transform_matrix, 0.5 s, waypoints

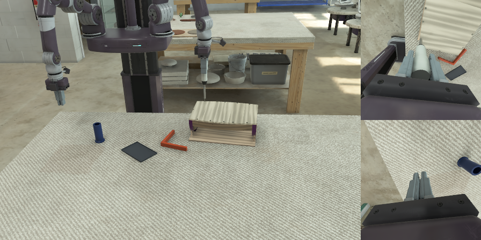R 412 -266 182, 0 0 -100, 0 100 0, 6. L 238 422 288, -1 -1 -100, 100 -8 0, 34. Base. Camera 1816 522 841, -88 -13 -46, -12 99 -4
right matrix: -1.000 -0.002 0.000 0.412 -0.002 1.000 -0.004 -0.266 0.000 -0.004 -1.000 0.182; gripper: 0.006
left matrix: 0.079 0.997 -0.005 0.238 0.997 -0.080 -0.008 0.422 -0.008 -0.004 -1.000 0.288; gripper: 0.034
base: 0.000 0.000 0.000

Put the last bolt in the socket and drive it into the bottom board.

right matrix: -1.000 -0.002 -0.001 0.412 -0.002 1.000 -0.004 -0.266 0.001 -0.004 -1.000 0.182; gripper: 0.008
left matrix: 0.079 0.997 -0.005 0.238 0.997 -0.079 -0.006 0.423 -0.007 -0.004 -1.000 0.282; gripper: 0.024
